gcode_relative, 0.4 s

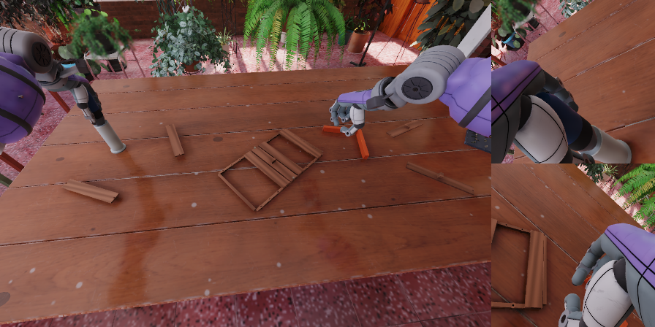R 571 -297 133, 0 0 -100, 98 21 0, 5, tips 17 33 107, 18 61 108, 7 44 74, -10 40 66. L 688 390 144, -5 3 -100, -96 -28 4, 53, tips 15 -13 124, 21 -80 125, 4 -81 125, -13 -81 122. Base. Head -5 50. Camera 182 -6 479, 64 -5 -77, -8 -100 0

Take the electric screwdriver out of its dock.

T1 G91 G1 X0.0 Y0.0 Z0.0 A0.0 B0.0 C0.0 S4.5
T2 G91 G1 X-0.7 Y-0.3 Z-9.4 A-0.5 B0.1 C-0.1 S53.4
